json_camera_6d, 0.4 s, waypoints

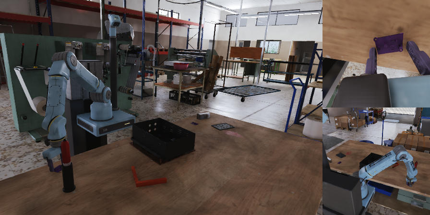R -467 258 977, 7 97 24, -32 25 -91, 57. Base. Camera 559, 4 -96 -28
{"arm": {"position": [-0.467, 0.258, 0.977], "rotation": [0.945, 0.013, -0.327, -0.320, 0.251, -0.914], "gripper": 0.057}, "base": [0.000, 0.000, 0.000]}

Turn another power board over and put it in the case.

{"arm": {"position": [-0.467, 0.260, 0.978], "rotation": [0.945, 0.014, -0.327, -0.320, 0.250, -0.914], "gripper": 0.049}, "base": [0.000, 0.000, 0.000]}
